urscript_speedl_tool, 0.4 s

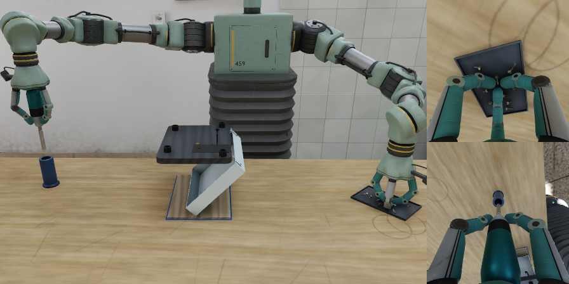R -495 305 961, 0 100 0, 79 0 61, 23, tips 0 -19 146, 19 12 146, -15 10 146. L 463 513 829, 0 100 0, -57 -1 -82, 10, tips 0 13 132, 11 -6 132, -11 -7 132. Base. Camera 515, 0 37 93, 100 1 0

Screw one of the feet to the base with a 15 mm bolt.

speedl(in_tool([0.000, 0.000, 0.000, 0.00, 0.00, 0.00]), a=5) # right
rq_move(240) # right
set_thumb([0.000, 0.000, 0.000]) # right
set_index([0.000, 0.000, 0.000]) # right
set_middle([0.000, 0.000, 0.000]) # right
speedl(in_tool([0.000, 0.000, 0.000, 0.00, 0.00, 0.00]), a=5) # left
rq_move(255) # left
set_thumb([0.000, -0.008, -0.006]) # left
set_index([-0.006, 0.004, -0.002]) # left
set_middle([0.006, 0.002, -0.002]) # left
set_base([0.000, 0.000, 0.000])
